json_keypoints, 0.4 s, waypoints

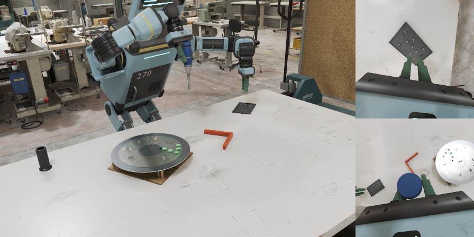R 516 -101 347, 50 0 -87, 0 -100 0, 34. L 518 306 110, 0 0 -100, -83 56 0, 17. Base. Camera 1489 -1026 645, -69 60 -39, 67 74 -6
{"right": {"points": [456.0, -101.7, 451.3, 515.9, -74.3, 347.4, 516.1, -128.5, 347.4]}, "left": {"points": [518.1, 306.1, 229.9, 502.7, 316.9, 109.9, 533.2, 295.9, 109.8]}, "base": [0.0, 0.0, 0.000]}

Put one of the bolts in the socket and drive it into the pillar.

{"right": {"points": [456.9, -99.3, 452.1, 517.0, -89.4, 348.3, 516.9, -109.4, 348.2]}, "left": {"points": [555.3, 300.5, 192.4, 548.6, 315.7, 72.3, 564.3, 285.4, 72.4]}, "base": [0.2, -0.1, 0.000]}
